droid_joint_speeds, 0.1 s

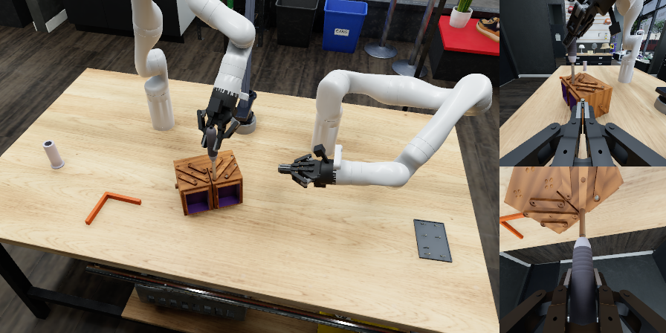R joints 41 24 -33 97 58 71 70, 436 8 295, 64 -14 -76, 23 97 1, 29. L joints -69 74 -60 115 -21 52 127, 400 227 198, 0 -99 -13, -100 0 0, 2. Camera 1250 296 1046, -69 -15 -70, -22 98 1

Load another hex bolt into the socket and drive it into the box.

[0.00, 0.00, 0.00, 0.00, 0.00, 0.00, 0.00, 1.00, 0.03, 0.02, -0.02, 0.05, -0.01, -0.08, 0.01, 1.00]
